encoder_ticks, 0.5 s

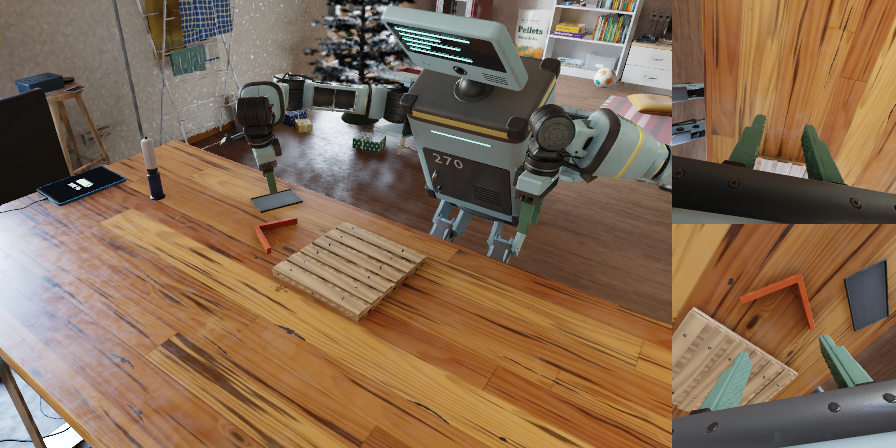R joints 132 54 -90 86 -79 108 70, 522 -373 197, -19 -2 -98, -58 -81 13, 77. L joints 141 59 -84 115 -70 105 -32, 432 279 268, 0 -1 -100, 100 -4 0, 41. Torso joints 342. Base. Camera 1392 498 818, -68 -51 -53, -60 80 1
3551,2668,1019,3029,1149,3279,2840,77,3653,2714,1092,3362,1248,3248,1684,41,342,0,0,2048

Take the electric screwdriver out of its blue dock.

3633,2605,986,2737,1087,3270,2793,77,3667,2711,1098,3356,1257,3259,1686,41,333,0,0,2048
